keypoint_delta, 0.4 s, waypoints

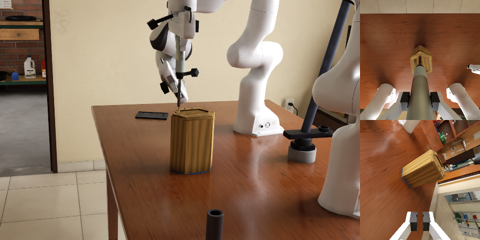R 2 422 1745, 23 42 -88, -42 -77 -47, 8. L 8 202 1471, -1 100 0, -25 -1 97, 31. Camera 626, 1 29 96, 100 -3 0

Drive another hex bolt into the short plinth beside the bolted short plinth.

R492497545481542525510532515 L499500490501501490497501509
